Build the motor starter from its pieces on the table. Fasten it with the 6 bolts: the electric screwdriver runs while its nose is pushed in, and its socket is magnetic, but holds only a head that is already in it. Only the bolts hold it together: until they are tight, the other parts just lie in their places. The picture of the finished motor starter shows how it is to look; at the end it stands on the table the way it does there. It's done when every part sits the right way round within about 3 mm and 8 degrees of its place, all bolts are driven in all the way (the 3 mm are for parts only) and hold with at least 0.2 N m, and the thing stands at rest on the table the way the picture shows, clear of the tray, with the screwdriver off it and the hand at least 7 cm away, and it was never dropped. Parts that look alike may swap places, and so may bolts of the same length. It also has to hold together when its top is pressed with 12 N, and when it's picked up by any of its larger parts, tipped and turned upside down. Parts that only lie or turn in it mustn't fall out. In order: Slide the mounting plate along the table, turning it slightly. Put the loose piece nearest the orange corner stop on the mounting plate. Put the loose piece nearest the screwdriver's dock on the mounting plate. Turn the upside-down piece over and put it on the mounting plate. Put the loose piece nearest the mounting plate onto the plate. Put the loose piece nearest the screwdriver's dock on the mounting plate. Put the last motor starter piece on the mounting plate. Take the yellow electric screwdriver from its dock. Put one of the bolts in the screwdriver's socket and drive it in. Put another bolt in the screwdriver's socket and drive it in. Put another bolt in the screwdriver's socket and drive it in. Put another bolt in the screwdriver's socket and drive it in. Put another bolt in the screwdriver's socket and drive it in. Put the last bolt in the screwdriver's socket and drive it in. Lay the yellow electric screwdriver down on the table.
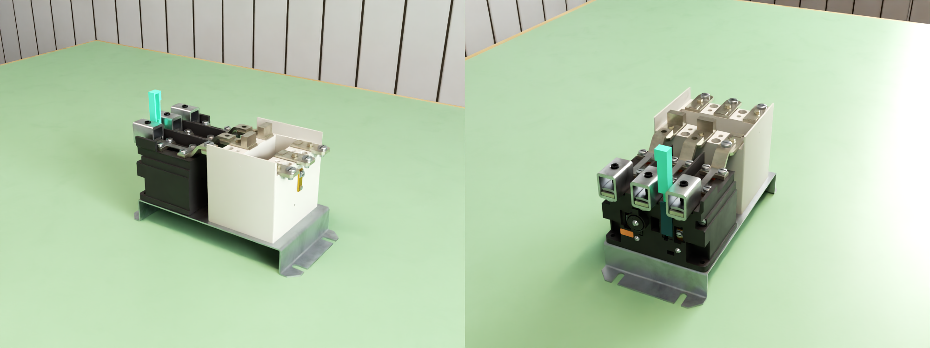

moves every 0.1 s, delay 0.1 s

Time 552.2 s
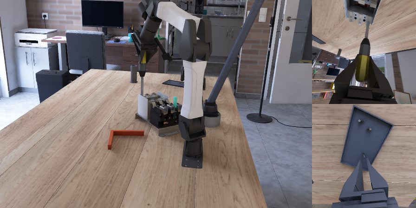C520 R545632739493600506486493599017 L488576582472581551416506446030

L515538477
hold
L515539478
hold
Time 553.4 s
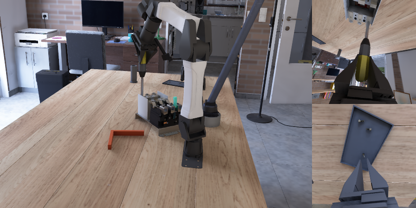C520 R545632739493600506486493599017 L488576583472581551416506446030

hold
hold
hold
hold
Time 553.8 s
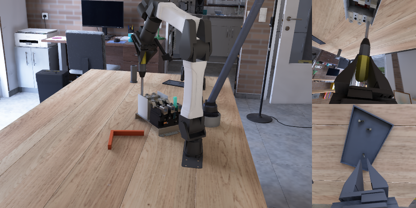C520 R545632739493600506486493599017 L488576583473581551416506446030

L515538477
L515538477
hold
hold
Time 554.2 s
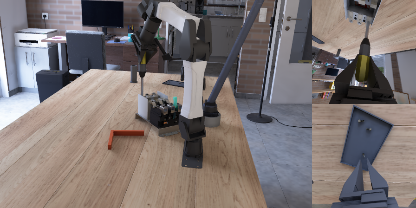C520 R545632739493600506486493599017 L488576582472581551417506444030

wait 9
L512531481485501490500
L507522488489500493500
L503511494495500497500
L499499500500500500500
L498486502505500504500
L498472502510501507500
L499466502512501509500
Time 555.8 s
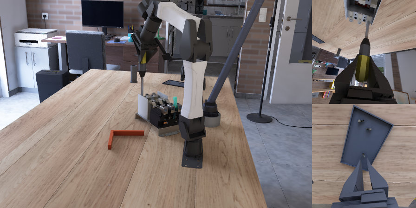C520 R545632739493600506486493599017 L488575582472580552417507444030

L499462502513501510500
L500459501514501511500
L500457499
L501460498
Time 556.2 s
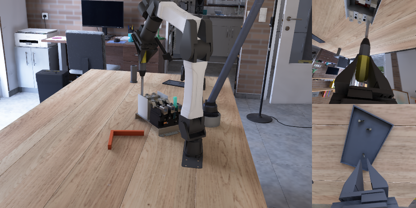C520 R545632739493600506486493599017 L488574582471579554417507445030

L500469499510500509500
L498480502507500506500
L496488505504500504500
L495491505
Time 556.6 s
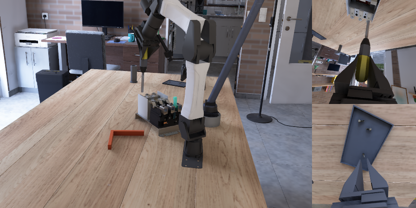C520 R545632739493600506486493599017 L489570580469577556417507445030

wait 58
R500500502501500500503
R499507502500499502500
R498515503500499504492
R498519502
R499521502
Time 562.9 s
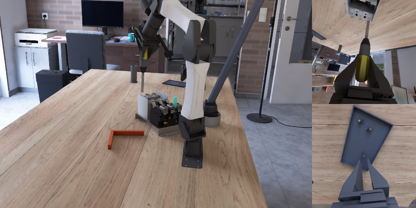C520 R546632739492599507486492599012 L489570580469577556417507445030

R499521499
R500517500
R499514501500499502500
hold
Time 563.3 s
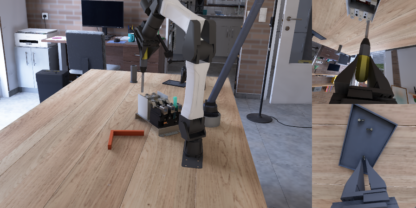C520 R546636739491599506486493599012 L489570580469577556417507445030

hold
R498508500
R499502501501500501500
R499497502502500500500
R499496503
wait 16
R500497503502501500489
hold
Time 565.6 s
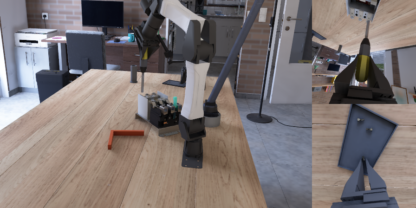C520 R545636739491599506486493599012 L489570580469577556417507445030

hold
hold
hold
hold
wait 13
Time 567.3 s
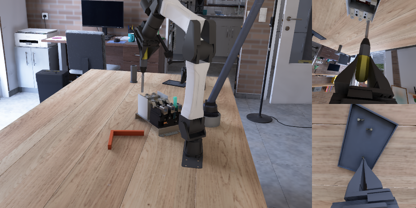C520 R545636739491599506486493599002 L489570580469577556417507445030

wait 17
R500490502 L496490505503500503500
R499479502503500500500 L497490504503500502500
R498473501504500501500 L496486505504500502500
R498470501504501502500 L495479507506500503500
R490467504505500504500 L495461516514501507500
R479466505505498507500 L497438527526503513500
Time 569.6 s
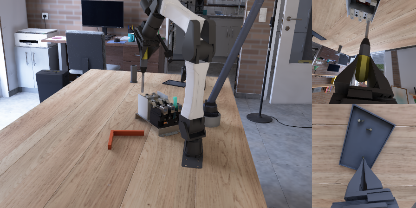C520 R545633739491599508486491599002 L489570580469577556417507445030

R463471503506495510500 L500431533532504516500
R445478499507491513500 L501434537534505517500
R432482492507487515500 L505438536534505517500
R425485486506485517500 L506450532529505514500
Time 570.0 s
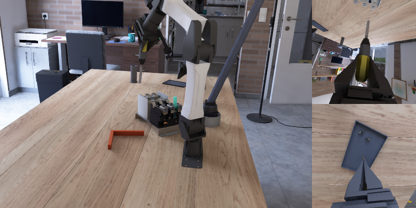C520 R537628739485598510481487597002 L489561586465565567415509447030

R425487480504485518500 L505463526523504510500
R425487476503485518500 L503470523519504508500
R427485473503484518500
R429482470503484519500 L502471514
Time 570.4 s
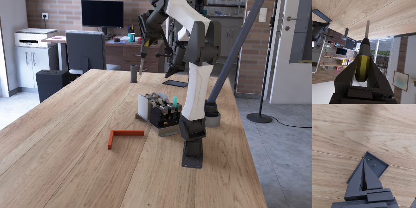C520 R514627731470595507464482592002 L490558591464555575414510451030

R432481465501484519500
R434481462500484519500
R437481457499484519500
R441480454498483519500
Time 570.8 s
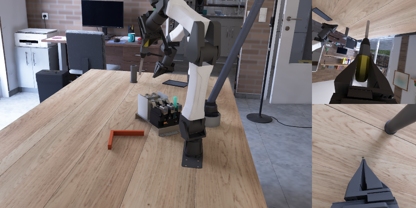C520 R498625722459591500453478585002 L490558592463554576413510451030

R445479449497483518500
R448478446496483518500
R452478442495482518500
R456478438494482518500
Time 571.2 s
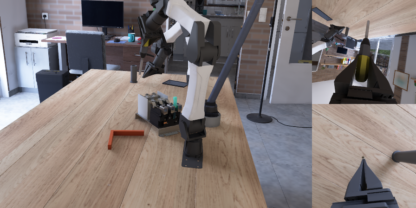C520 R482622707449585488441475577002 L490558592463554576413510451030

R461478436492481517500
R466477434492481517500
R470476432491481516500
R475475429490481516500
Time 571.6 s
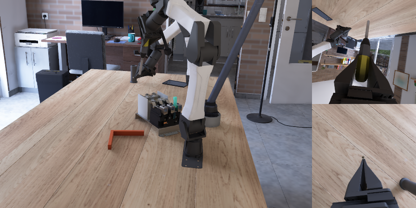C520 R472619689443577472430473566002 L490558592463554576413510451030

R480475427489480515500
R484474426488480514500
R490474425488480513500
R497474425487479513500
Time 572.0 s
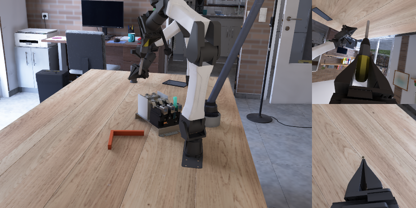C520 R466615668444569453420471553002 L490558592463554576413510451030

R504474425486479512500
R509473426486479511500
R513473427485478510500
R518473428485478509500
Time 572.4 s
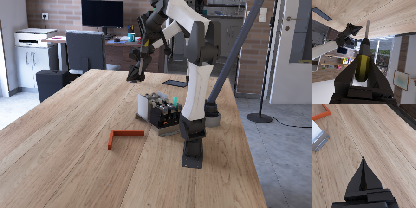C520 R466611646452559435412471538002 L490558592463554576413510451030

R523472429484477509500
R530472431484477507500
R535473435484476506500
R537473440484477504500
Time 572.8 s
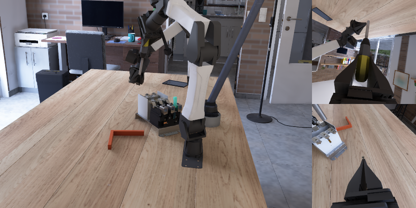C520 R472606625466548419407470521002 L490558592463554576413510451030

R537475447486479503500
R536476455488482501500
R527476467493487501500
R515476479498494501500
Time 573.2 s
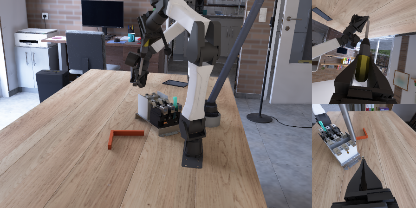C520 R482601609484539409404471505002 L490558592463554576413510451030

R507477488500498501500
R502478494
R500482496
hold
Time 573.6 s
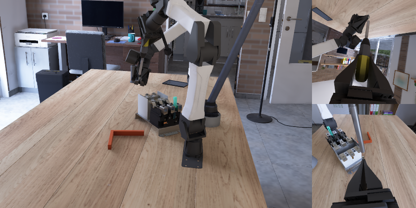C520 R485597605487538408405470501002 L490558592464554576413510451030

R500492498500500500500 L502472507511501506500
R500497499499499500500 L498474505509500506500
R500498500498499500500 L497476504
hold
hold
hold
R501498499
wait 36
R502495499497499499500 L497475505509501506500
R503490499495499498500 L496475505508501507500
R502491499496499498500
R501494500499500500500 L497474506509501506500
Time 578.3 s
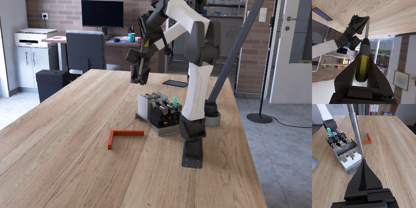C520 R484596605487537408404471502002 L489558592463554576413510451030

R500497500500500501500
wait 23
L497475506
R501494499499499502500 L496479508508500505500
R501491498498499502500 L494484510507500504500
R502491498 L493486511506500504500
L493488512
L492489512505500503500
L492489512
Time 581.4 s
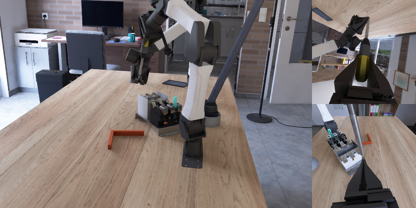C520 R485596605487536408404471502002 L489558592463554576413510451030

L493492511504500502500
L494495509503500502500
L495495509503500502500
L494495510
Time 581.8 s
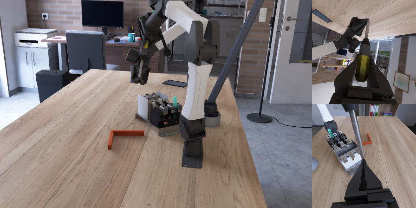C520 R485596605487536408404471502002 L489560593464556575414510451030

R502490499497499503500 L495496509503500501500
R502489499497498503500 L494497509502500501500
L495498508
L495497508
R502491499498499502500 L496489506505500503500
R502492499 L497481505507500504500
R501493499 L497479504508500505500
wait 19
R501494499499499502514 L497479505
R501496499499500501508 L497476505509500505500
R500496499500500501507 L497475505
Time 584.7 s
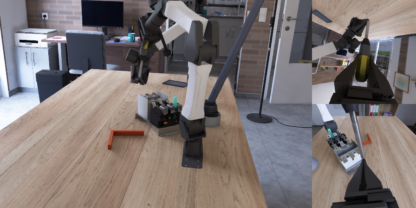C520 R485596605487537408404471502016 L489560593464556574414510451030

L497475505509500506500
hold
hold
hold
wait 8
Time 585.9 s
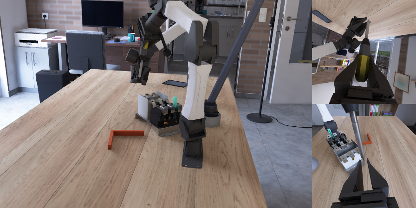C520 R485596605487537408404471502017 L489560593464556575414510451030

hold
hold
hold
hold
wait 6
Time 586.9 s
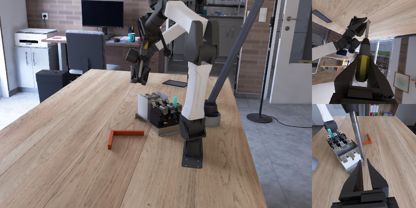C520 R485596605487537408404471502017 L489560593464556575414510451030

hold
hold
hold
hold
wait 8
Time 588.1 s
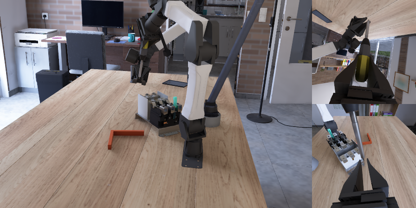C520 R485596605487537408404471502017 L489560593464556575414510451030

hold
hold
hold
hold
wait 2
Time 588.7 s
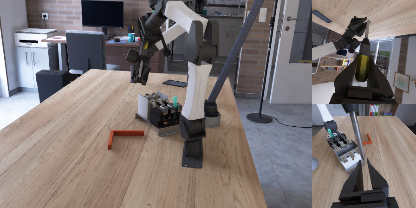C520 R485596605487537408404471502017 L489560593464556575414510451030

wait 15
R502496500499500501500
R508493503498499500500 L496475505
R514491506496499500500
R515492510497499500500
R512497515499500500500
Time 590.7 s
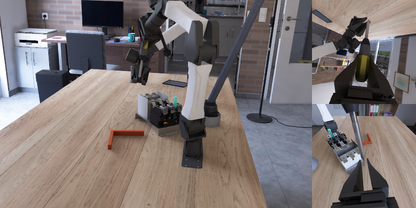C520 R485595606487536408404470502017 L489560593464556574414510451030

R497510525505504500500
R483522535511508501500
R472525544515511504500
R464526552519513507500
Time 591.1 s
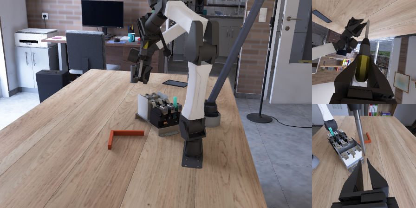C520 R485596611483537409405470505017 L489560593464556574414510451030

R463525558523513509500
R466525562525512509500
R470527565526511507500
R475530568527510504500
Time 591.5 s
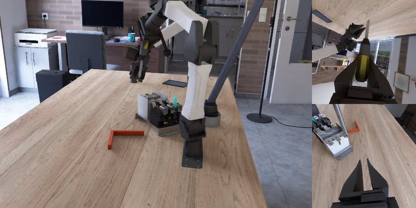C520 R473602629466551421410460513017 L489560593464556574414510451030

R482532570526509501500
R487532572526508500500
R494530573526507498500
R499529574526506497500
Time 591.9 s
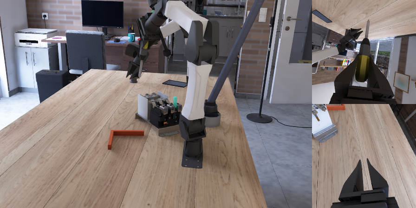C520 R467608646456563436413453514017 L489560593464556574414510451030

R506527575525505495500
R511526575524504493500
R517525575523503491500
R521524575522502490500 L498474504
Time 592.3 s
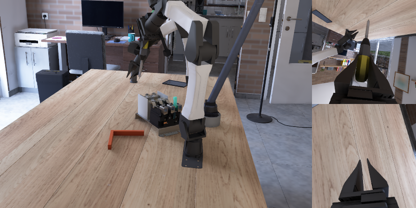C520 R467614670451576457414451511017 L489560593464556574414510451030

R526523572521501489500 L501468498
R530522570520500487503 L504463493
R535522567518500486500 L505462490509501505500
R539521566517500485495 L508462489509502504500
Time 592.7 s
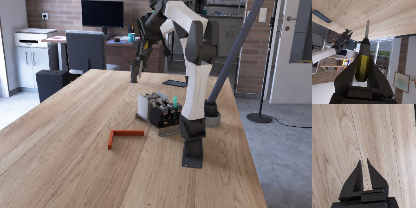C520 R471618689454584473412454507021 L489560593464556574414510451030

R544519564516499484500 L515462486507504504500
R548518561514499483496 L525467483504507504500
R552516558513498482500 L538481476498510501500
R556515554512498482500 L549495468492512498500
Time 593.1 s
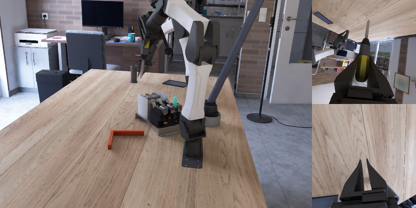C520 R482623710463592489407463504015 L491559589466558574413510452030

R560514551510497481500 L557501463490514497500
R564513549509497480500 L556503460489515496500
R566511547507497480503 L550501463492513498500
R568510545506497480500 L540502470495511499500
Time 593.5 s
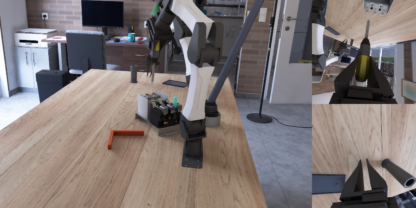C520 R494625723474597498403474502015 L503561582475567570409508460030

R568509542504497481495 L524506483498506501500
R565509541504497482494 L509510494500501502500
R555513541506498485500 L500511501
R543518537506498488500 L498508505
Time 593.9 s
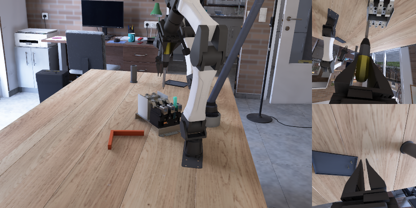C520 R511627737488599505401488502012 L512564575482573567406508466030

R532525520502498491500 L497500507505499504500
R521529506498497493500 L497492509
R513526500498497495500
R509523497
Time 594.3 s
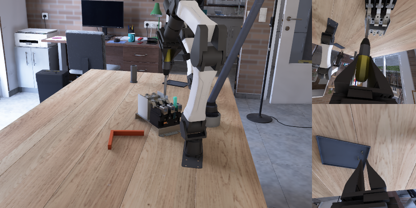C520 R522631743496600507400496502012 L513570574484577562406508466030

R508519497498499496500
R505513501499499497500 L496486508
R500503502501500499500 L496487508508500504500
R497496502502500500500 L497488507507500503500
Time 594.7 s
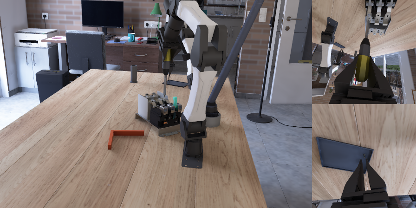C520 R523633742497600505400497501012 L513570574483577562406508466030

R497495502502500501500
hold
R498495503
hold
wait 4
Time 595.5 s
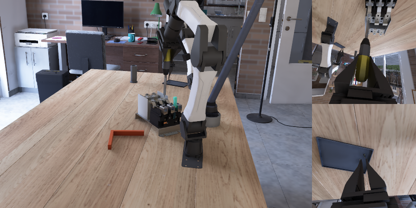C520 R522633741497600505400497500012 L513570574483577562406508466030

hold
hold
hold
hold
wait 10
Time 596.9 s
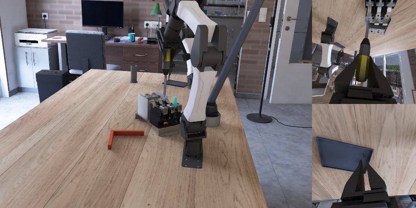C520 R522633741497600505400497500012 L513570574483577562406508466030

hold
hold
hold
hold
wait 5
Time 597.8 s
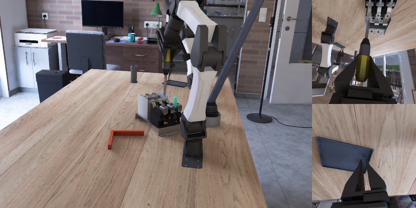C520 R522633741497600505400497500012 L513570574484577562406508466030

hold
hold
hold
hold
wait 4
